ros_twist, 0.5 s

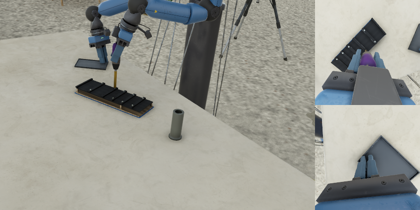R 330 -194 19, -8 34 -94, 98 22 0, 8. L 461 105 171, 29 -18 -94, -54 -84 0, 37. Base. Camera 1222 1280 735, -57 -67 -48, -79 61 9

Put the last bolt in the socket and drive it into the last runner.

right_twist: {linear: {x: 0.001, y: 0.001, z: 0.000}, angular: {x: 0.00, y: -0.01, z: 0.02}}
right_gripper: {position: 0.003}
left_twist: {linear: {x: -0.001, y: -0.002, z: -0.002}, angular: {x: 0.00, y: 0.00, z: 0.00}}
left_gripper: {position: 0.027}
cmd_vel: {linear: {x: 0.000, y: 0.000}, angular: {z: 0.000}}
